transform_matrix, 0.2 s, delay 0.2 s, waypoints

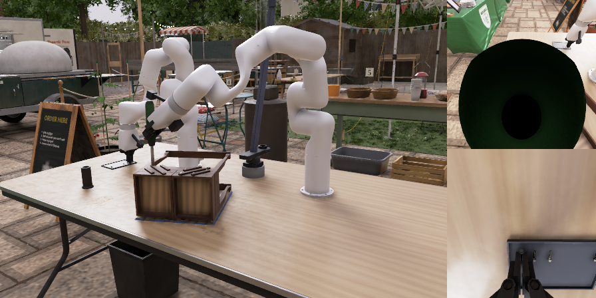R 158 -639 28, 0 -3 -100, 100 -7 0, 2. L 532 -54 285, 4 -78 -63, -100 -5 0, 29. Camera 1466 958 544, -77 -59 -23, -60 80 -3
right matrix: 0.070 0.998 -0.002 0.158 0.997 -0.070 -0.028 -0.639 -0.028 0.000 -1.000 0.028; gripper: 0.002
left matrix: 0.027 -0.999 0.038 0.532 -0.626 -0.046 -0.778 -0.054 0.779 -0.002 -0.627 0.285; gripper: 0.029

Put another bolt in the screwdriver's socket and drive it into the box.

right matrix: 0.070 0.998 -0.005 0.157 0.997 -0.070 -0.042 -0.640 -0.042 -0.002 -0.999 0.028; gripper: 0.000
left matrix: 0.023 -0.999 0.031 0.531 -0.630 -0.039 -0.776 -0.052 0.777 -0.001 -0.630 0.279; gripper: 0.000
